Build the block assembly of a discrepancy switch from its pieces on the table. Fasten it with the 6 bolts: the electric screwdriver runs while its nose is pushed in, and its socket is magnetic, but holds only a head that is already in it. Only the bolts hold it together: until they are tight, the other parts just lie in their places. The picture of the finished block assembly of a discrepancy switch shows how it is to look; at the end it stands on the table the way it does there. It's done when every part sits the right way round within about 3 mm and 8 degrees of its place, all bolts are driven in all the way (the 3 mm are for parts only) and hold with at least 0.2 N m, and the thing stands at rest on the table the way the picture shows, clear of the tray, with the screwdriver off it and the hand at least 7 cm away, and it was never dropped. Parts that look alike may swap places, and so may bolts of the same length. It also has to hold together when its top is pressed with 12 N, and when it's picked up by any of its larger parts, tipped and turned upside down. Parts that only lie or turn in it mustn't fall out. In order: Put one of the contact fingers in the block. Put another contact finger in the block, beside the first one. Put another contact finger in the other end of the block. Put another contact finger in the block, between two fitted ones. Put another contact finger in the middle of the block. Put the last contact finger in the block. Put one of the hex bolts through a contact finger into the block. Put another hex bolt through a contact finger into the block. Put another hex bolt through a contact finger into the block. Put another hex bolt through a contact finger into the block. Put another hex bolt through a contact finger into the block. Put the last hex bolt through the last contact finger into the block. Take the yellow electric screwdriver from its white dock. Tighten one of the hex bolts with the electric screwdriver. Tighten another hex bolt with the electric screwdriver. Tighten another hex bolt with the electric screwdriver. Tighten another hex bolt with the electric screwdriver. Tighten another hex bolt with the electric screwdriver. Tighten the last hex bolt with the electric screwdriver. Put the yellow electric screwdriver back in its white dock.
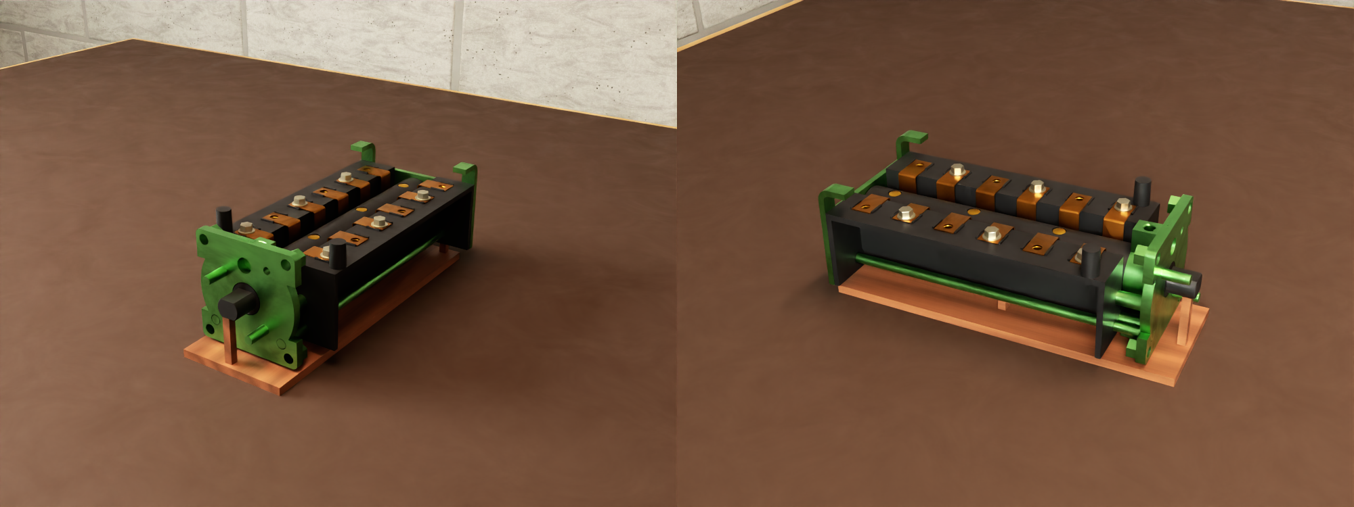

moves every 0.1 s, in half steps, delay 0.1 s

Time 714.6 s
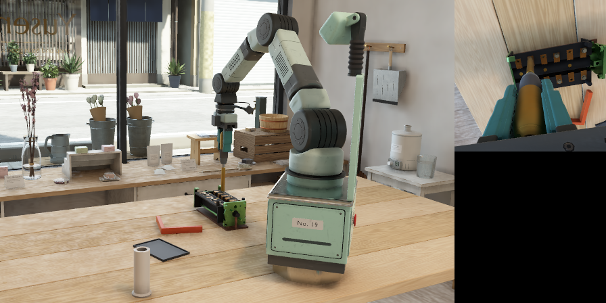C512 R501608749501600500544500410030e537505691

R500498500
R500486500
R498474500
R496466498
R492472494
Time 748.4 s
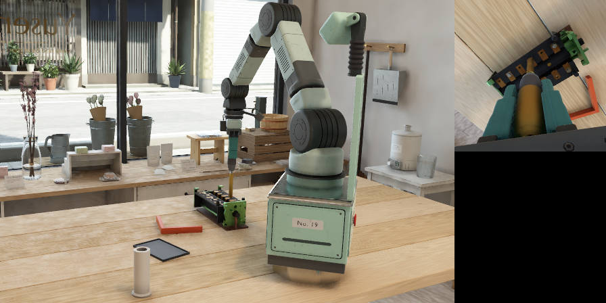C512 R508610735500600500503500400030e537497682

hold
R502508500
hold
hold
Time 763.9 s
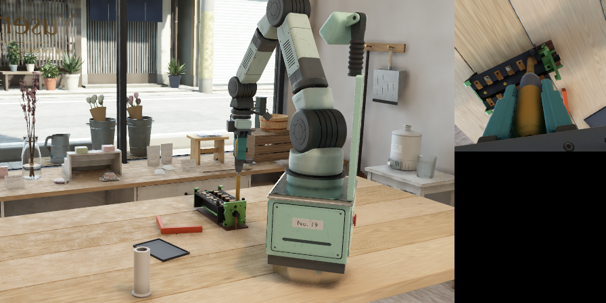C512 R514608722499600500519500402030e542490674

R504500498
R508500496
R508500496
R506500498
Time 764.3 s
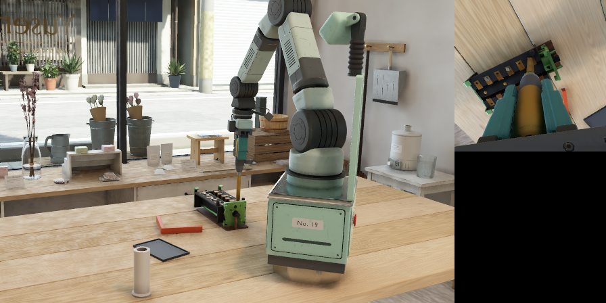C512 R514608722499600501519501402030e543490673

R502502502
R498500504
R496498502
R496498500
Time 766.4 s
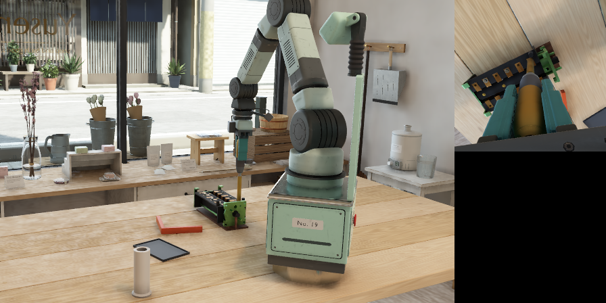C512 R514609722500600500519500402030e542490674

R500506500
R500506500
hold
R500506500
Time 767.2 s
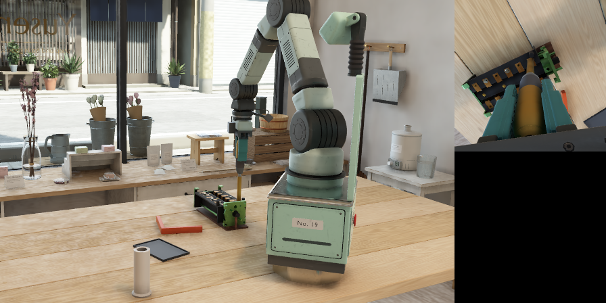C512 R514609722500600500519500402030e542491674

hold
R502506498
R502508498
hold
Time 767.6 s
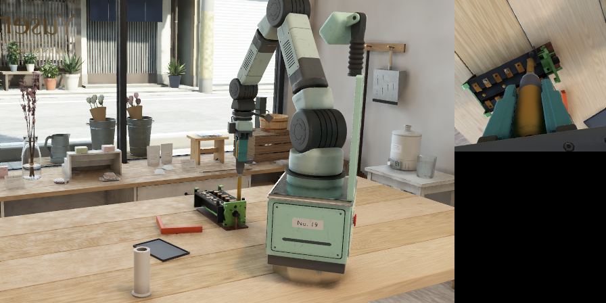C512 R515610722500600500519500402030e542490674

R500506500
hold
hold
hold
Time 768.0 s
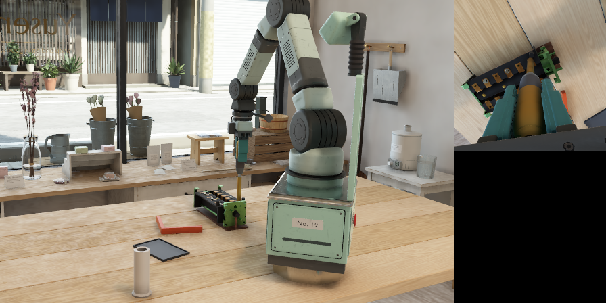C512 R514610722500600500519500402030e542491674

hold
hold
R500508498
hold
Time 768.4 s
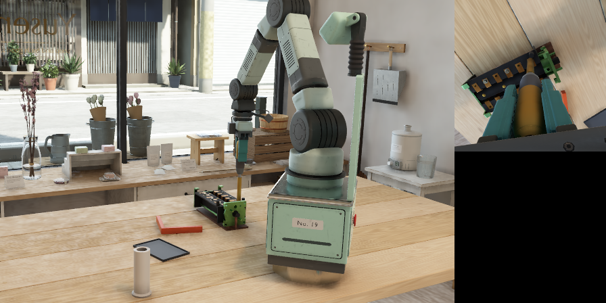C512 R514610722500600500519500402030e542491674

hold
hold
hold
R500508500
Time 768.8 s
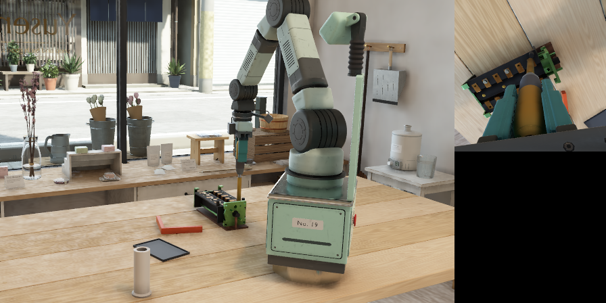C512 R514610722500600500519500402030e542491674

hold
hold
hold
hold
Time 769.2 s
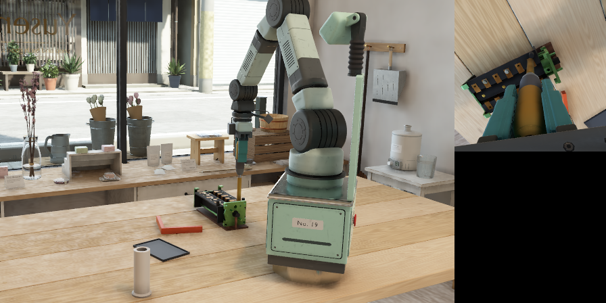C512 R514610722500600500519500402030e542491675

R502508498
hold
hold
R500506500
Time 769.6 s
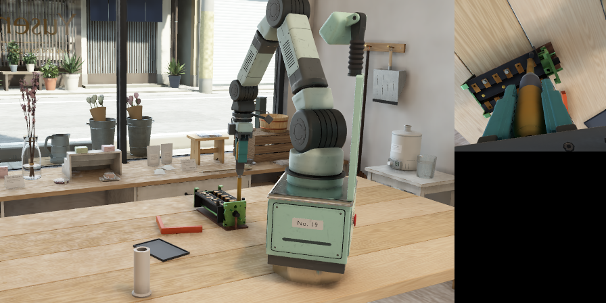C512 R515611722500600500519500402030e542491675

hold
R500508500
hold
hold
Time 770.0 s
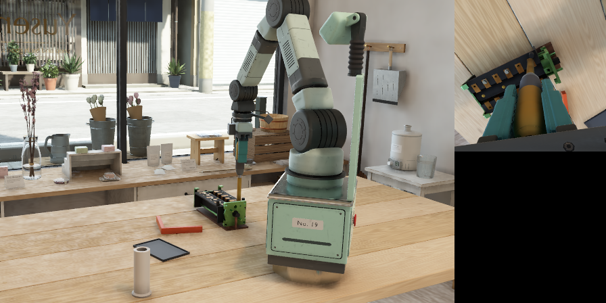C512 R514611722500600500519500402030e542491675

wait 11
R502508498
hold
R500508500
hold
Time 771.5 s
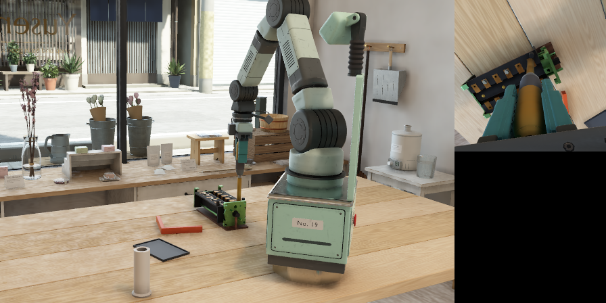C512 R515611722500600500519500402030e542491675

hold
hold
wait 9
R502502498
R502488498
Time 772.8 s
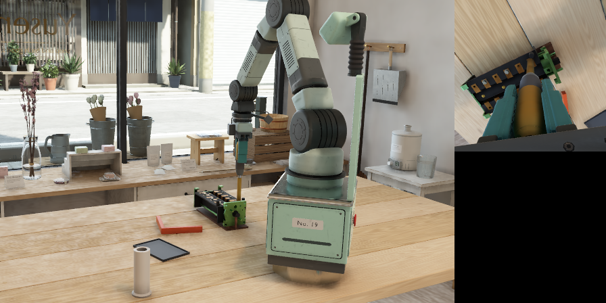C512 R514611722500600500519500402030e542491675

R496474496
R480458491
R459446482500496500500
R441448470500494500500
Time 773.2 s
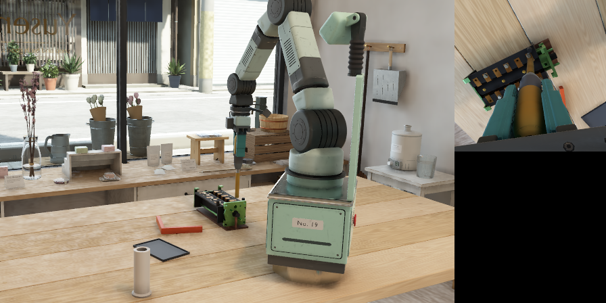C512 R510603719500600500520500402030e542488669

R428452463500490500500
R426456459500484500500
R424462455500480500500
R424468449498476500500
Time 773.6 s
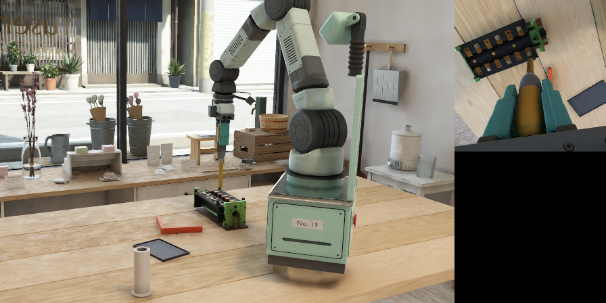C512 R494593711500600500531500405030e539486663

R424472445498472500500
R426478439500468502500
R425484433500466502500
R429488431500466500500
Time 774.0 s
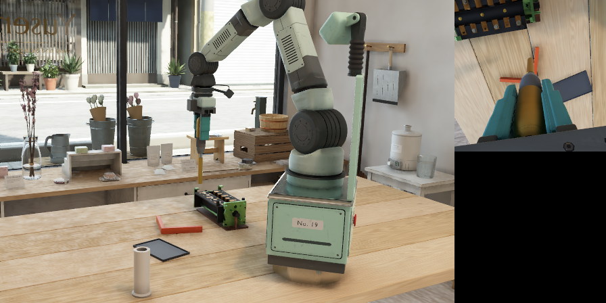C512 R478589697500600500551500414030e535486659

R433492429500466500500
R439494426500468500500
R441496424500468500500
R443496422500466500500
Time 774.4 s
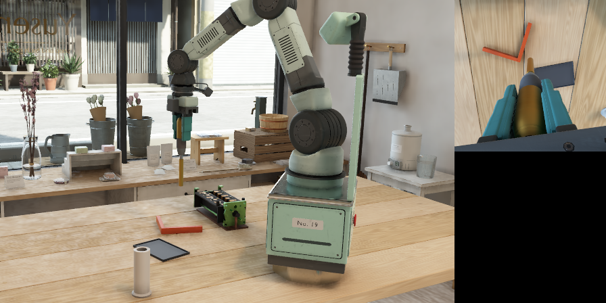C512 R464587682501600500571500430030e529487656

R445498420498466500500
R451496418498466502500
R457496416500466502500
R465496413500468500500
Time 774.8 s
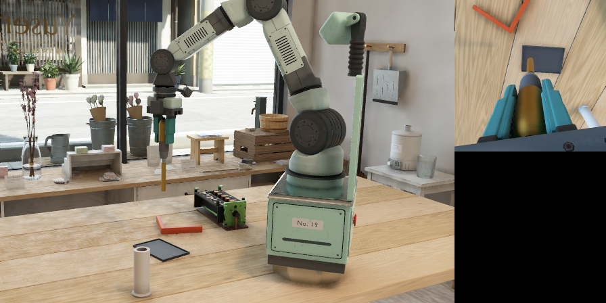C512 R454587664500600500587500450030e524488653

R468496407500466500500
R472496407500466500500
R476496405500468500500
R478496401498466500500
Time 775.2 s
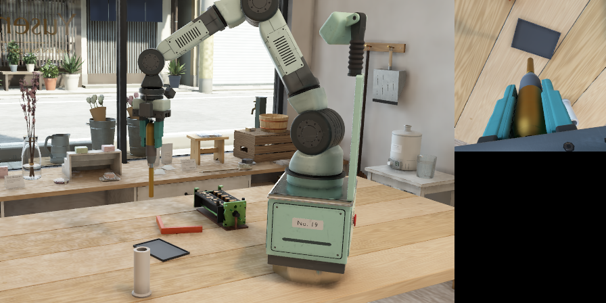C512 R447586644500600500596500473030e519489648

R480496401498466500500
R486496404500468500500
R492494402500468502500
R498494402500468500500
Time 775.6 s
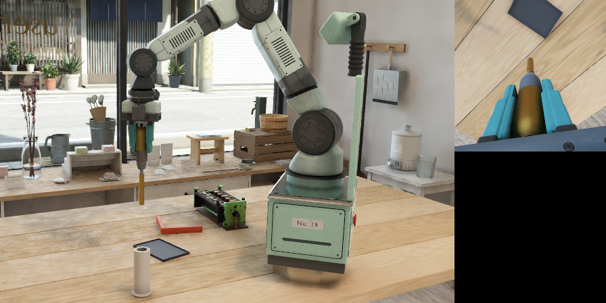C512 R444586622500600500600500498030e515490643

R502494400500466500500
R504494404500468500500
R506494402498470500500
R512500403498474500500
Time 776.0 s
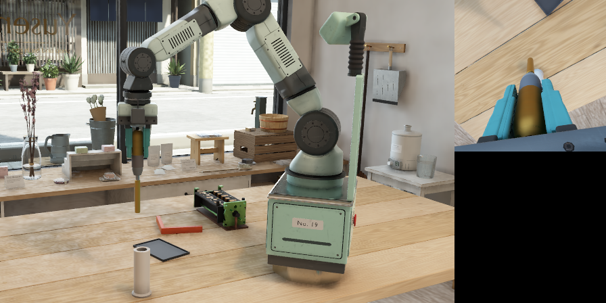C512 R445585601500600500598500521030e511492636

R518508405500478500500
R521524415500484500500
R519546429498488500500
R516570453498492500500
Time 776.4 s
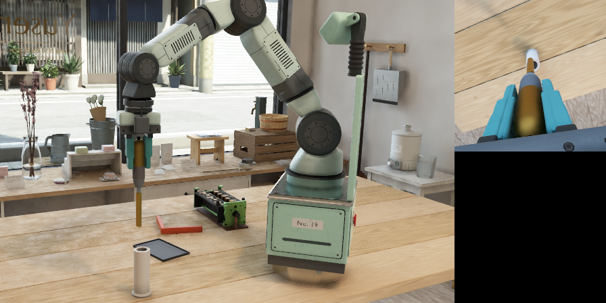C512 R449590583500600500594500534030e506495629

R509588476
R504592494
R502588500
R502578500
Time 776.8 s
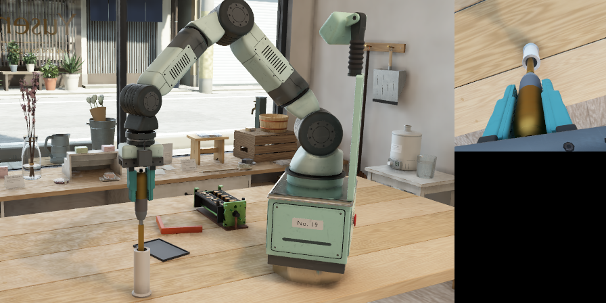C512 R451610580500600500593500536030e498502625

R502570500
R502556500
R502546500
R502534498
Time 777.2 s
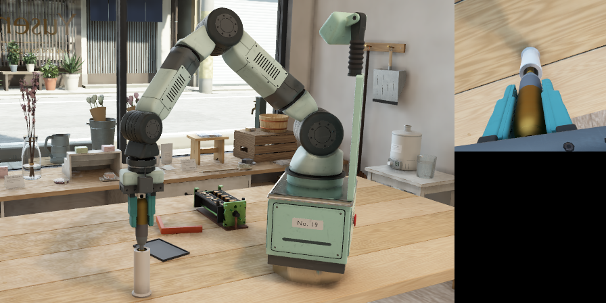C512 R451623579500600499593500536030e492508623

R502522500
R500514500
R500506498
hold
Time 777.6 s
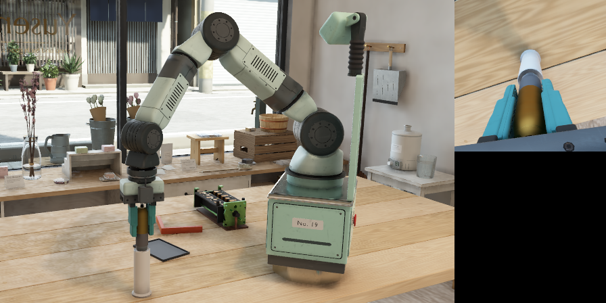C512 R451626580500600500593500536030e491510621

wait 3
R502502498500498500518
hold
hold
R500502498
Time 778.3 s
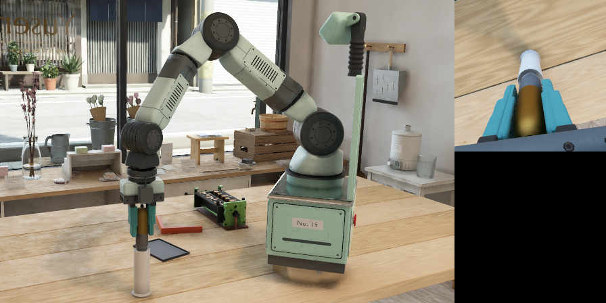C512 R451627580500600501593500536041e491510621

hold
R500492500
R500482500
R500468500
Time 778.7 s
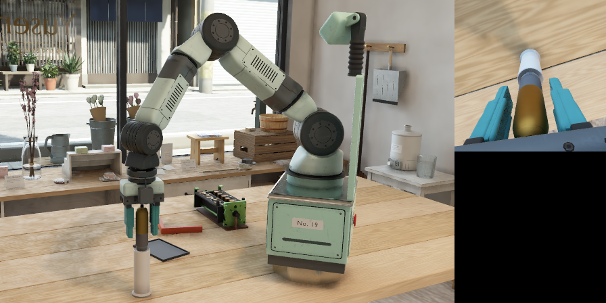C512 R451626579500600500593500536048e492509622

R500454500
R500442500
R500438498
R500442498
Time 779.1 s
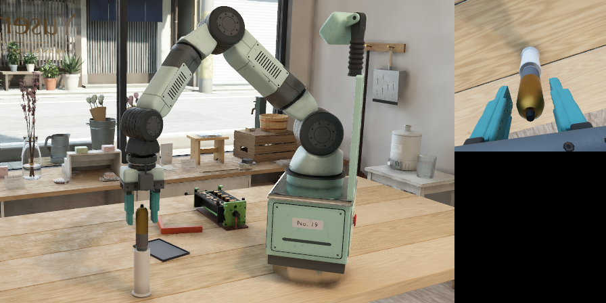C512 R451615579500600500593500536048e497504624

R500450500
R502466502
R500480502
R500492500
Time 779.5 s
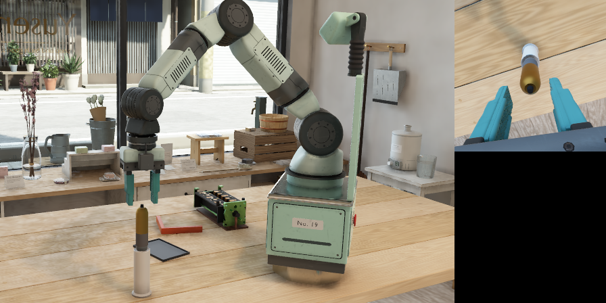C512 R451606579500600500593500536048e500500625

hold
hold
hold
hold
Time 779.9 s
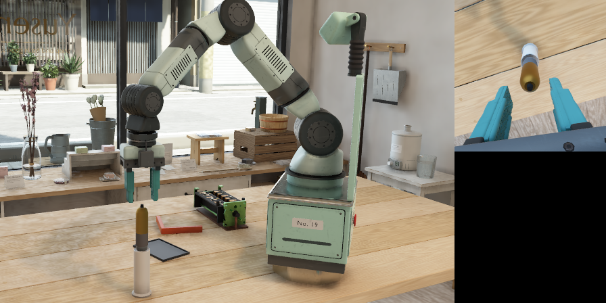C512 R451605579500600500593500536048e500500625

hold
hold
hold
hold
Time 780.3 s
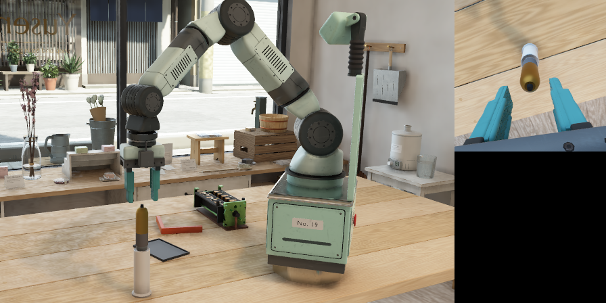C512 R451605579500600500593500536048e500500625

hold
hold
hold
hold
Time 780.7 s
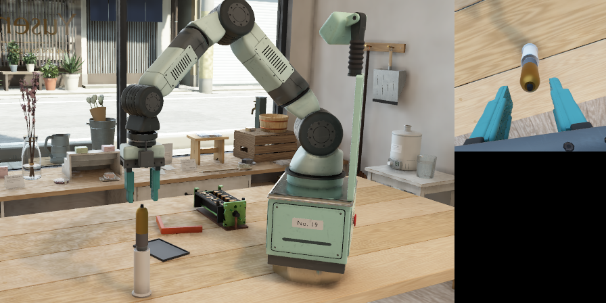C512 R451605579500600500593500536048e500500625

done
